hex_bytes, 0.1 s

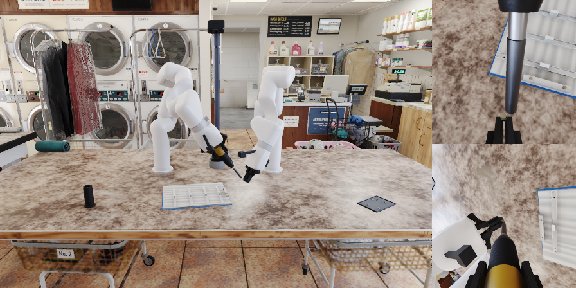R 16 376 1223, 56 79 26, -83 56 8, 36. L 149 519 1276, -47 85 -22, -43 0 91, 2. Camera 627, 0 27 96, 100 0 0

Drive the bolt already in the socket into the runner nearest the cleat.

800800800800800800FCE800800800800800800FFF
